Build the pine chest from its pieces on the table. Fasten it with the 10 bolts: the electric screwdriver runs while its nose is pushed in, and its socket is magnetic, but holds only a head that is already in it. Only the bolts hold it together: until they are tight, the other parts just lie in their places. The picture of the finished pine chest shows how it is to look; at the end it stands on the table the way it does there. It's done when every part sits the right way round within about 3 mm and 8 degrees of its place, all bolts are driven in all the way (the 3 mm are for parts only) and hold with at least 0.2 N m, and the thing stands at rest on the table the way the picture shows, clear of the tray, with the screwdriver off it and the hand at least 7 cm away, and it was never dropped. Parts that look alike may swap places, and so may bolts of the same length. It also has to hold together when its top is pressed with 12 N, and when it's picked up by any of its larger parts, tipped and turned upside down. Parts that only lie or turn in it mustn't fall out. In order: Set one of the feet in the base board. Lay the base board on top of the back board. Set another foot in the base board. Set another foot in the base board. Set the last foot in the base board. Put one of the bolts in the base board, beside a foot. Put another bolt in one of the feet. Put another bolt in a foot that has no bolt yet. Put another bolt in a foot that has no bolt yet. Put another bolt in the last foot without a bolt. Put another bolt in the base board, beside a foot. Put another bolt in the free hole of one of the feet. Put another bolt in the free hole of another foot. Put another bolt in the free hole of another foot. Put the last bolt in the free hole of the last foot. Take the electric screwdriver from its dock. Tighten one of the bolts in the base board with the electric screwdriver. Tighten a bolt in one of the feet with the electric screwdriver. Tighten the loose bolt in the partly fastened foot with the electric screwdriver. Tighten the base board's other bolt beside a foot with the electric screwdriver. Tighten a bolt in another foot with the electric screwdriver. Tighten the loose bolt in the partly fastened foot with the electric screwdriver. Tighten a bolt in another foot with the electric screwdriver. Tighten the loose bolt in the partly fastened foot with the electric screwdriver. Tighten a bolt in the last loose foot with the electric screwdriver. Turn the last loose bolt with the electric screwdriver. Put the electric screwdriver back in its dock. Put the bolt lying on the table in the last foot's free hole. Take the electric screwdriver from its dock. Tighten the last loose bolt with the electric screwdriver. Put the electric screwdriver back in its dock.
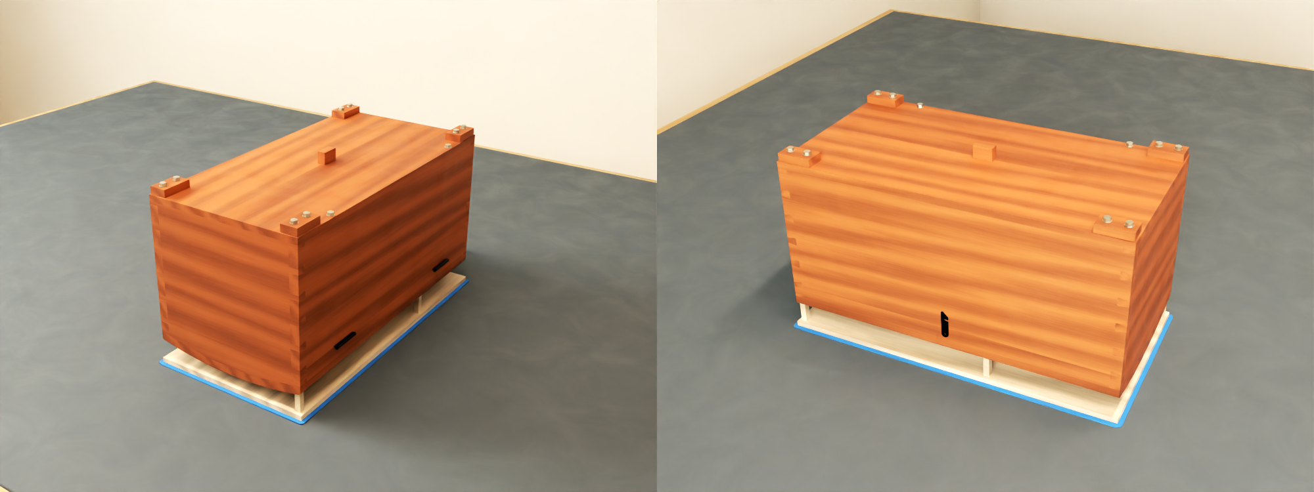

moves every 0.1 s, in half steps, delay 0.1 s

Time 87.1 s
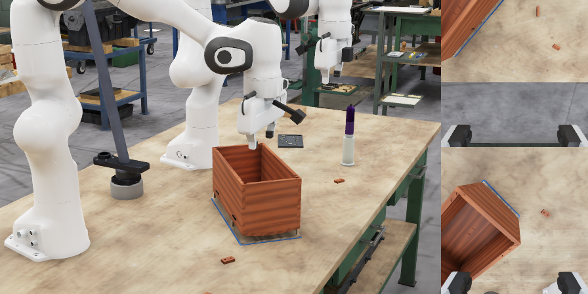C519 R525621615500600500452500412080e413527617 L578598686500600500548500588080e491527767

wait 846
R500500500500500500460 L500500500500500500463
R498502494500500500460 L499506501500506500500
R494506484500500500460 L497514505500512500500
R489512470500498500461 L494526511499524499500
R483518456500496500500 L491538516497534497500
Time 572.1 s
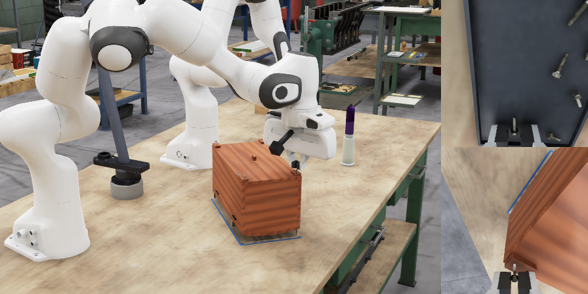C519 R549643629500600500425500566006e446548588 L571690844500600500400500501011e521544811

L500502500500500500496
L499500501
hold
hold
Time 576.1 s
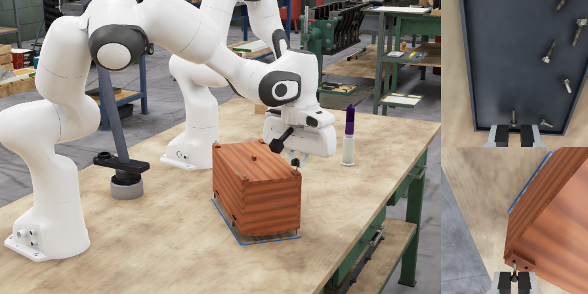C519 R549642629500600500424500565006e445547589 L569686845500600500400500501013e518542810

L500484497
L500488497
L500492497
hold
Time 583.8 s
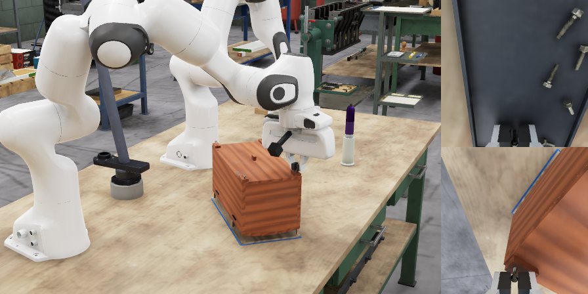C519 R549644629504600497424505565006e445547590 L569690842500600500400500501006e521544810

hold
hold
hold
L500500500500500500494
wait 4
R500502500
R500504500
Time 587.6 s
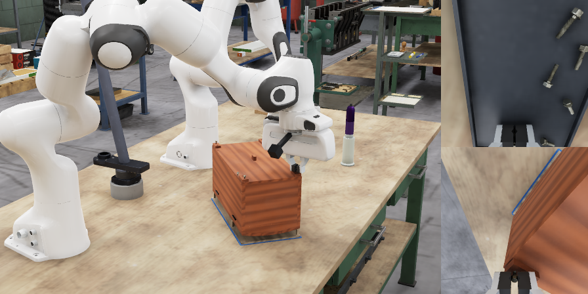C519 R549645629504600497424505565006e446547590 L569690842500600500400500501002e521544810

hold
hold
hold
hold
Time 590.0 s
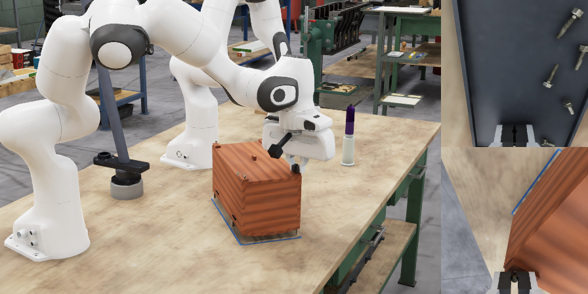C519 R549645629504600497424505565006e446547590 L569690842500600500400500501002e521544810

hold
hold
hold
hold
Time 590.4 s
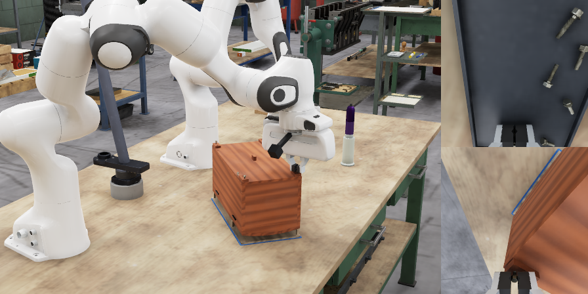C519 R549645629504600497424505565006e446547590 L569690842500600500400500501002e521544810

hold
hold
hold
hold
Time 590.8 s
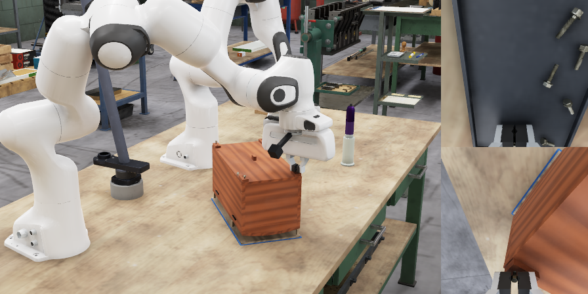C519 R549645629504600497424505565006e446547590 L569690842500600500400500501002e521544810

hold
hold
R500502500500506500500
R500502500500520500500 L500496500
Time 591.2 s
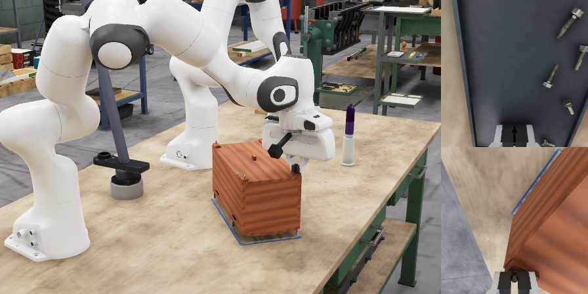C519 R549645629504600497425505566006e446547590 L569690842500600500400500501002e521544810

R500502500500542500500 L500490500500502500500
R500502500500570500500 L500480500501506499500
R500502500500592500500 L500468500503512500500
R500502500500602500500 L503450500506524500500
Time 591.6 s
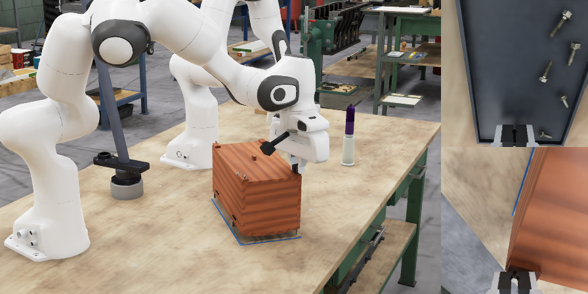C519 R550645629502600495465505593006e446546594 L569686842500600501400500506002e518541808

R499502499500604500500 L506432498507536499500
R499502499500606500500 L507416493509548498500
R500502500500606500500 L512406489513558497500
R500502500499604499500 L517398483514568495500
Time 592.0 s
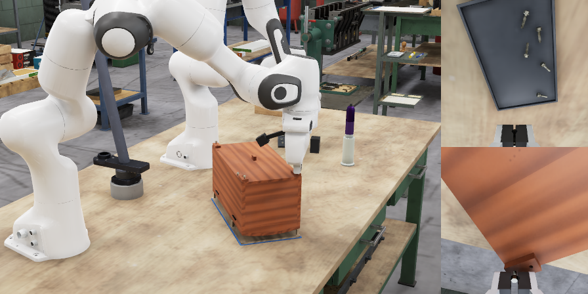C519 R549645629498600496542505591006e447545599 L571669840504600508408500540002e508532797

R499502501499602499500 L520394477515572492500
R499502501500600500500 L524398473512574489500
R499502501500596500500 L529406466511574488500
R499502501500596500500 L535410458511574485500
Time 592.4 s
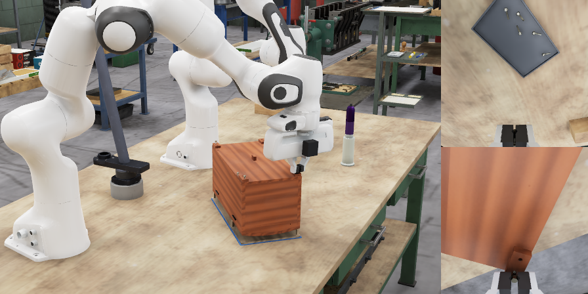C519 R549645629496600498593505537006e447544603 L576648835518598512443501582002e494527779

R499502501500598500500 L540412451509574484500
R499502501500602500500 L542418442507578481500
R499502501500604500500 L546422432503580479500
R499502501500604500500 L548428422500578479500
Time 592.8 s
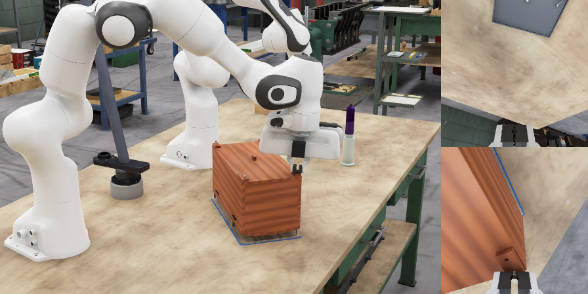C519 R549645629496600502593504463006e446542606 L585630822536593501497500600002e480526772

R499502501500604500500 L547436415496576480500
R501502501500604500500 L545446409493574480500
R501502501501604501500 L541454405490570480500
R501502501500604500500 L536462399486566481500
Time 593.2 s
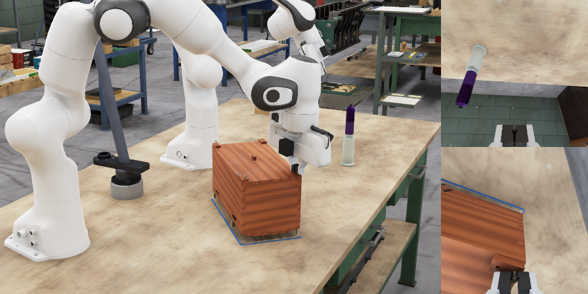C519 R549645629498600504540505408006e445541609 L594618803543587476549500587002e473527775

R501500501500606500500 L532468394484564482500
R501500501500606500500 L528476390484562485500
R501500501500604500500 L522482387484560488500
R501500501500604500500 L515488385481556490500
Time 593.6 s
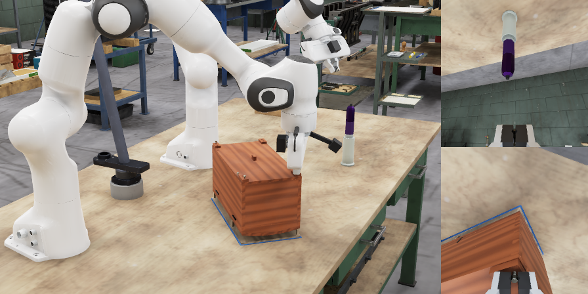C519 R549645629501600505462505407006e443540613 L599612780535578448583500556002e476526780

R501500501499604499500 L511494386479552492500
R503500500499604499500 L505500386479550492500
R503500500500604500500 L498506387479548495500
R503500500501604499500 L490510386479544497500
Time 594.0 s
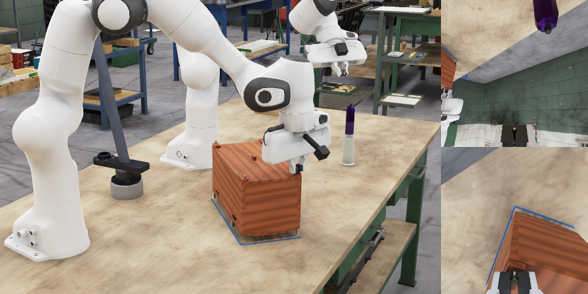C519 R549645629504600502408504461006e443539616 L600612756516568428598500522002e485526780

R501500499499600499500 L485514384479542500500
R500500500500578500500 L480518387479542500500
R500500500500552500500 L477522390477540502500
R500500500500526500500 L471526392477536504500
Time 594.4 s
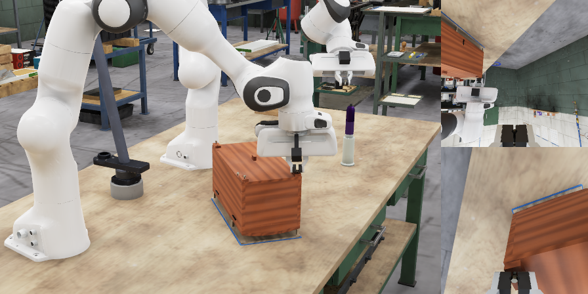C519 R549645629505600499402505519006e442539619 L596614732493556417600499491002e495527777

R500498500500508500514 L464534393478534506500
R500498500500500500505 L459538397477532507500
L458540401477530510500
R500498500 L454544407477528510500
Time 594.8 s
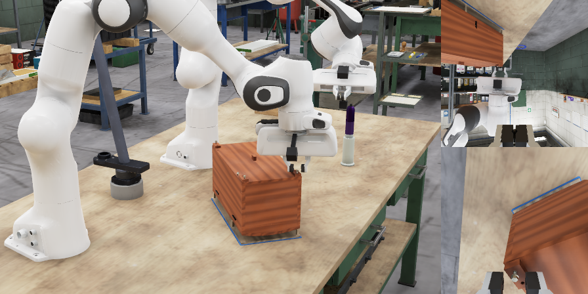C519 R549645629505600499403505523012e442539619 L588621710470541414595500467002e507529770

R500492500500500503500 L451550412475524511500
R500486500501500504500 L452552422477520513500
R500480503502500506500 L457548431479516513500
R499482501501500507500 L464540444482512510500
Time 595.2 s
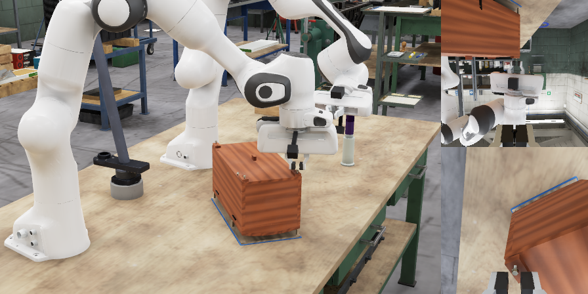C519 R549643630502600500403502523011e442539619 L578630693454524414588500453002e519535762

R500486500501500504500 L467536454487508509500
R501494499 L478526469491504508500
L484516479
R500500500 L494506490499500501500
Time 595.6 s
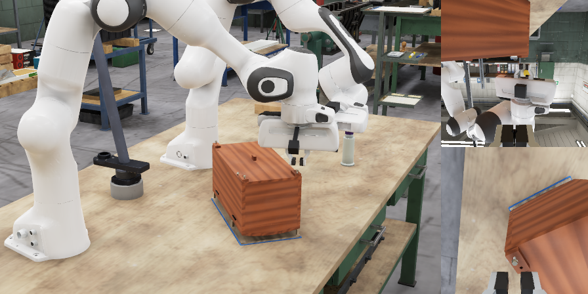C519 R549641629500600500403500523011e442539619 L573636686450515415586500449002e525539758

L498502494
hold
hold
L500500500
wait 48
R500498500500494500500
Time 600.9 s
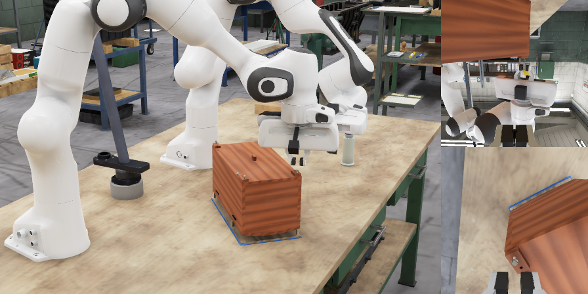C519 R549641629500600500403500523011e442539619 L573636685450515415586500449002e525539758

R499496501500488500500
R497494503500476500500
R494492505500464500500
R492488509500450500500
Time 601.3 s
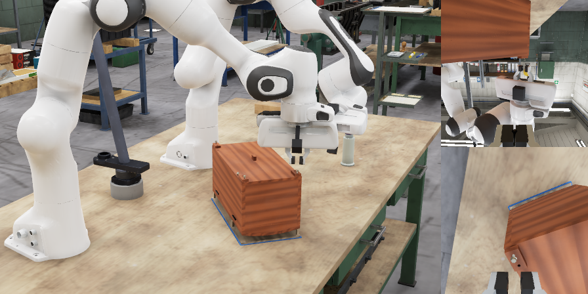C519 R549640630500600500400500506011e441538618 L573636685450515415586500449002e525539758

R491484516500438500500
R489484521499428501500
R487482528499420501500
R489482536500416500500
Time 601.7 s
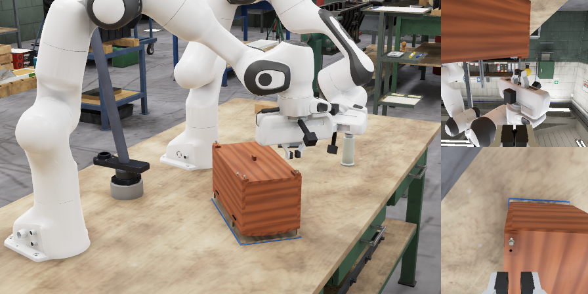C519 R546636634500600500411500455011e438537618 L573636685450515415586500449002e525539758

R493484544500414500500
R499486549500414500500
R505484557500414500500
R513484563500414500500
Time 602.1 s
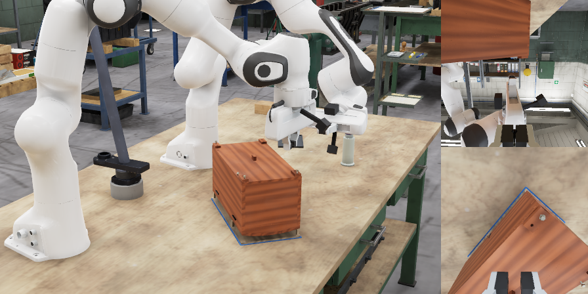C519 R546633645500600500456500410011e438536619 L573636685450515415586500449002e525539758

R519486569500414500500
R528486571500414500500
R538488576500414500500
R548488578500416500500
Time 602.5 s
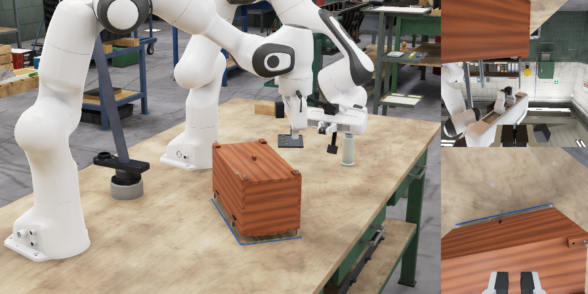C519 R552630659500600500519499402011e444541621 L573636685450515415586500449002e525539758

R554488578500416500500e562550509
R558488574500418500500
R561492572500422500500
R554494564501432499500
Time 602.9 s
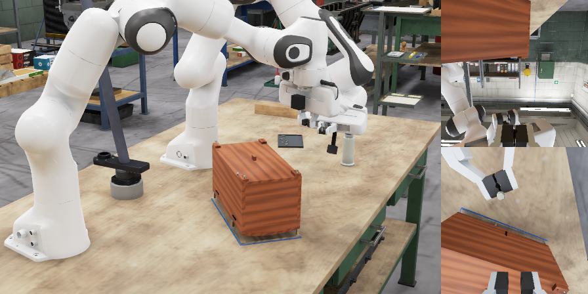C519 R564627675500600499572500431011e458553624 L573636685450515415586500449002e525539758

R547498552500444500500
R536498538500460500500
R527502530500472500500 L500500500
R516502515500484497500
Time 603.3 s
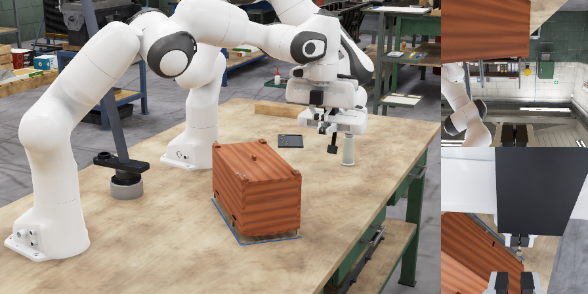C519 R572627684500600500591500459011e466564630 L573636685450515415586500449002e525539758

R507504507
R503502503501498499500
hold
hold
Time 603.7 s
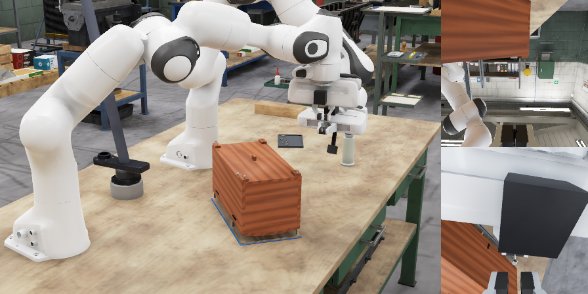C519 R573627685500600500593500462011e466565631 L573636685450515415586500449002e525539758

hold
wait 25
R499504499
R499510499
R499518496
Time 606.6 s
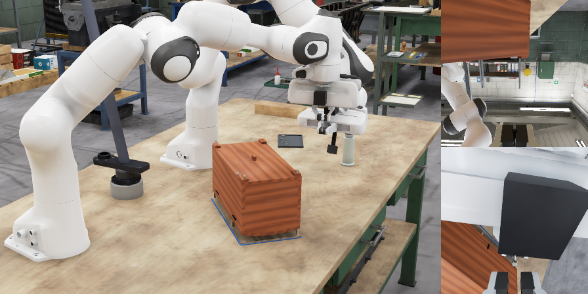C519 R573628685501600500593500462011e466565630 L573636685450515415586500449002e525539758

R499520496
R499520496
R500514500
R501510499
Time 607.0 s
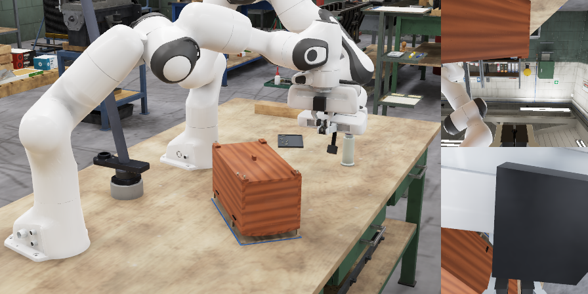C519 R573632684500600500593500462011e467565630 L573636685450515415586500449002e525539758

R500504500
hold
hold
hold
R500500500500500500489
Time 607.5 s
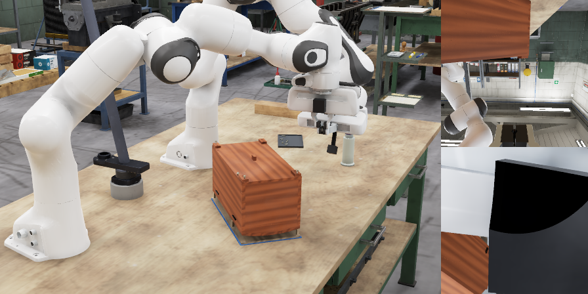C519 R573633684501600500592500462011e467565630 L573636685450515415586500449002e525539758

hold
hold
R500500500
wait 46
L500500500500500500514
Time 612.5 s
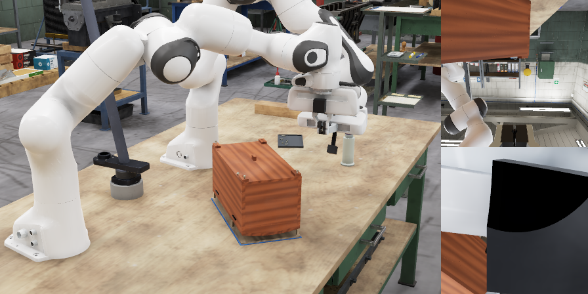C519 R573633684501600500592500462006e467565630 L573636685450515415586500449002e525539758

L500500500500500500508
hold
hold
hold
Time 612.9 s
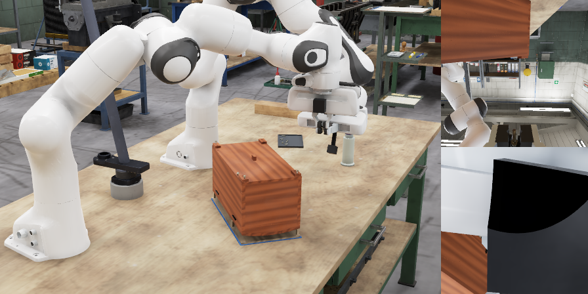C519 R573633684500600500592500462006e467565630 L573636685450515415586500449010e525539758

L501500501
L502500506
L508500515501500499500
R499498499 L513500521504498499504
R495496497500496500500 L521498530512494495500
R492496497500490500500 L526496541520490490500
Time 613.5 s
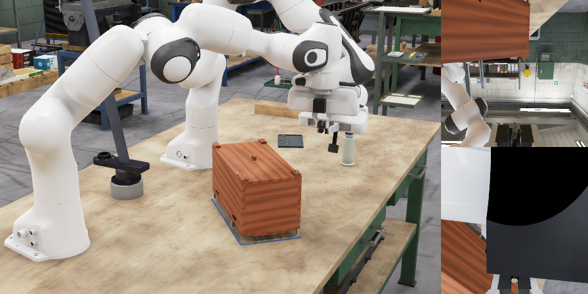C519 R572632684501600500593500462006e466565629 L575636688451517415587501450011e524538760

R484496501500478500500 L532494557529484485500
R477496504500468500500 L534494571538478482497
R468496509500452500500 L535496584546468480500
R460500512500440500500 L534498593552462480500
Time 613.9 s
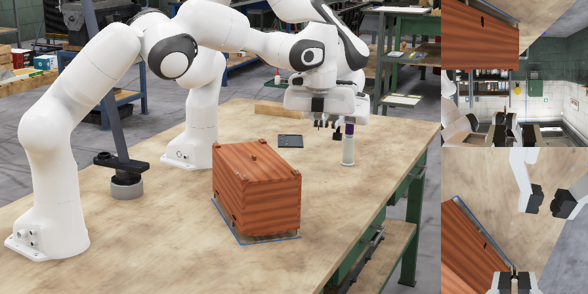C519 R568632685501600500598499481006e464561627 L582635701466541416593501463013e511531766

R452500516500428500500 L528500601553456488500
R446502521500420500500 L523504608551452492500
R443504524500414503500 L516508611547448496500
R442504525500412503500 L509512612543446500500
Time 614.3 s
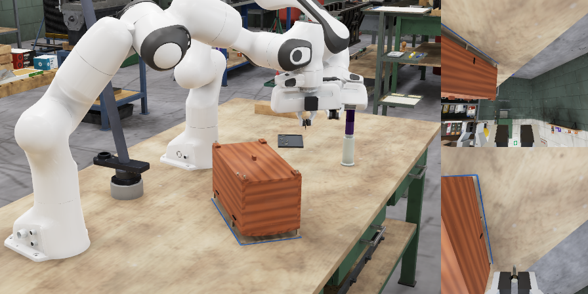C519 R558632688501600500593499536006e459554623 L587636723496572430600501495011e495527774

R442504522501414501500 L502516613538444504500
R442504522500414500500 L498520612535444506500
R446506521500414500500 L495524612532444509500e469498498
R448508522500412503500 L494526610529442512500
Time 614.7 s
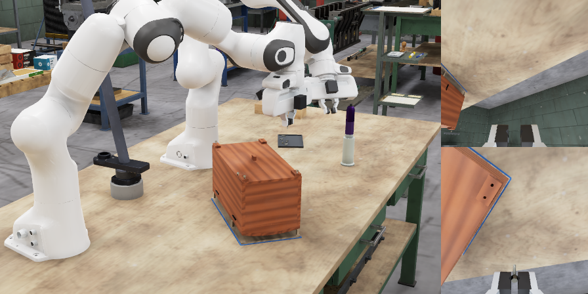C519 R546633693501600500552499586006e455550620 L588639747516587454593501536011e486526776

R451508520500414503500e497496479 L488528610525440513500
R455510519501414501500 L484530608520438514500
R462512515501414501500 L480534606517436517500
R470514511499416501500 L478536605516434518500
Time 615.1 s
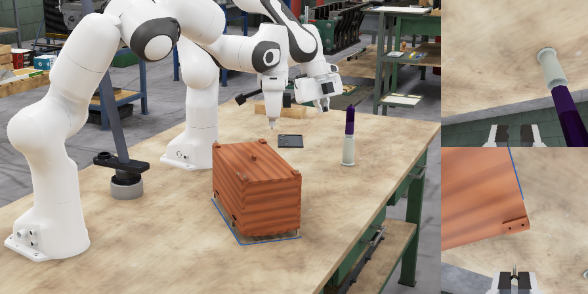C519 R536635698501600501489500599006e455549616 L586645770523595478569501573011e485526775

R475516508499426501500 L477538603513432518500
R483518507501436501500 L474540600509430519500
R488518505501448501500 L470546599505428517500
R494516502500462500500 L469548597503424516500
